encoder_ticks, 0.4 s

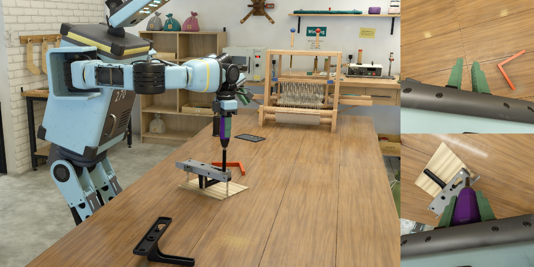R joints 110 28 -93 86 -88 88 28, 536 -136 247, 1 0 -100, 50 -86 0, 33. L joints 68 61 -41 116 -126 83 12, 538 351 275, 57 0 -82, -41 -86 -29, 17. Torso joints 470. Base. Camera 831 -1681 637, -24 94 -24, 97 24 1
3303,2368,994,3031,1044,3052,2366,33,2824,2746,1577,3363,620,2990,2184,17,470,0,0,2048

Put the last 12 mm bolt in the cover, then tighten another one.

3298,2370,993,3033,1040,3045,2366,0,2825,2745,1577,3362,620,2991,2184,17,470,0,0,2048
